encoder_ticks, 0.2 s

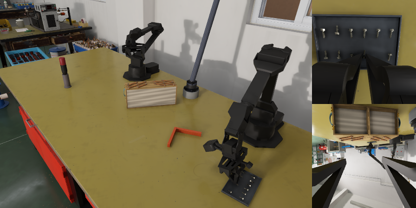R joints 12 -60 158 72 55 -88, 197 -277 222, 35 88 -32, -93 37 -2, 66. L joints -7 13 117 -16 50 -81, 409 556 16, -1 21 -98, 99 10 1, 7. Camera 1002 781 664, -58 -64 -50, -74 67 1
2186,1365,3846,2872,2678,1049,66,1968,2190,3384,1868,2619,1127,7

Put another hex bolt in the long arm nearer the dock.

2186,1365,3846,2872,2678,1049,66,1968,2190,3384,1867,2619,1128,0
